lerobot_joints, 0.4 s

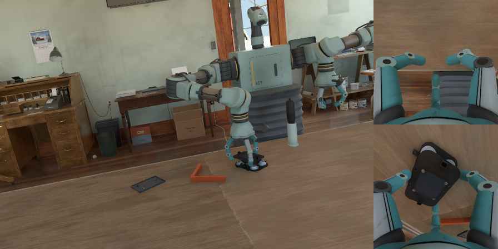R joints 90 49 -102 102 -120 92 -92, 490 -266 799, -1 2 -100, 49 -87 -2, 101, tips 0 -61 146, 50 29 146, -49 28 146. L joints 105 35 -99 119 -111 101 -9, 417 130 920, 0 1 -100, 49 -87 -1, 44, tips 0 30 133, 26 -15 132, -26 -15 132. Torso joints 282. Base. Camera 1575 -577 1247, -97 9 -24, 13 98 -15
{"right_j1.pos": 89.7, "right_j2.pos": 48.7, "right_j3.pos": -102.5, "right_j4.pos": 102.5, "right_j5.pos": -119.7, "right_j6.pos": 91.7, "right_j7.pos": -92.4, "right_grip.pos": 71, "right_thumb_x.pos": 0.0, "right_thumb_y.pos": -60.7, "right_thumb_z.pos": 146.5, "right_index_x.pos": 50.3, "right_index_y.pos": 28.6, "right_index_z.pos": 146.2, "right_middle_x.pos": -49.4, "right_middle_y.pos": 27.7, "right_middle_z.pos": 146.3, "left_j1.pos": 104.7, "left_j2.pos": 34.8, "left_j3.pos": -98.8, "left_j4.pos": 118.9, "left_j5.pos": -111.2, "left_j6.pos": 101.4, "left_j7.pos": -9.1, "left_grip.pos": 31, "left_thumb_x.pos": 0.0, "left_thumb_y.pos": 30.3, "left_thumb_z.pos": 132.7, "left_index_x.pos": 25.9, "left_index_y.pos": -15.1, "left_index_z.pos": 132.4, "left_middle_x.pos": -26.1, "left_middle_y.pos": -15.1, "left_middle_z.pos": 132.3, "t1.pos": 282.0, "forward.pos": 0.0, "left.pos": 0.0, "turn_left.pos": 0.0}

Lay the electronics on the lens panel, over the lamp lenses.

{"right_j1.pos": 88.7, "right_j2.pos": 47.3, "right_j3.pos": -102.3, "right_j4.pos": 101.5, "right_j5.pos": -120.0, "right_j6.pos": 90.9, "right_j7.pos": -91.6, "right_grip.pos": 70, "right_thumb_x.pos": 0.0, "right_thumb_y.pos": -59.2, "right_thumb_z.pos": 146.5, "right_index_x.pos": 49.2, "right_index_y.pos": 28.6, "right_index_z.pos": 146.2, "right_middle_x.pos": -49.5, "right_middle_y.pos": 27.4, "right_middle_z.pos": 146.3, "left_j1.pos": 104.7, "left_j2.pos": 34.8, "left_j3.pos": -98.8, "left_j4.pos": 119.0, "left_j5.pos": -111.2, "left_j6.pos": 101.4, "left_j7.pos": -9.0, "left_grip.pos": 31, "left_thumb_x.pos": 0.0, "left_thumb_y.pos": 30.6, "left_thumb_z.pos": 132.6, "left_index_x.pos": 26.2, "left_index_y.pos": -15.6, "left_index_z.pos": 132.4, "left_middle_x.pos": -25.6, "left_middle_y.pos": -14.3, "left_middle_z.pos": 132.4, "t1.pos": 282.0, "forward.pos": 0.1, "left.pos": 0.0, "turn_left.pos": 0.0}
